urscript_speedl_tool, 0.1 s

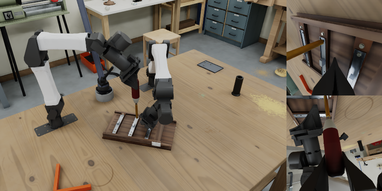R -44 567 884, 71 70 0, -1 1 100, 35. L -15 747 842, -59 81 4, 75 56 -34, 0. Camera 782, -1 58 82, 100 2 0

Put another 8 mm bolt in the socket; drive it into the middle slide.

speedl(in_tool([0.000, 0.000, 0.000, 0.00, 0.00, 0.00]), a=5) # right
rq_move(153) # right
speedl(in_tool([0.000, 0.000, 0.000, 0.00, 0.00, 0.00]), a=5) # left
rq_move(255) # left
